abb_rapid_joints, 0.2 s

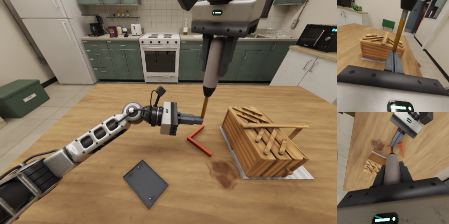R joints 132 25 -100 88 -60 101 -73, 423 -102 387, 9 -9 -99, 71 71 0, 35. L joints 44 25 -52 101 -72 42 -53, 422 -90 217, 0 -99 -12, -100 0 0, 1. Torso joints 362. Base. Camera 126 2 486, 78 2 -62, 2 -100 0
T_ROB_R: MoveAbsJ [131.5,24.7,-100.4,88.1,-59.9,101.0,-73.2], vmax, fine, tool0;
T_ROB_R: g_MoveTo 35.4;
T_ROB_L: MoveAbsJ [43.8,25.3,-51.7,101.5,-72.5,42.3,-53.3], vmax, fine, tool0;
T_ROB_L: g_MoveTo 0.7;
Set_torso [361.6];
Set_base [0.0,0.0,0.0];

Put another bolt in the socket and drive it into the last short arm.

T_ROB_R: MoveAbsJ [131.4,24.7,-100.5,88.3,-59.9,100.9,-73.2], vmax, fine, tool0;
T_ROB_R: g_MoveTo 25.8;
T_ROB_L: MoveAbsJ [43.7,25.3,-51.5,101.5,-72.2,42.3,-53.5], vmax, fine, tool0;
T_ROB_L: g_MoveTo 0.3;
Set_base [-0.2,0.0,0.0];
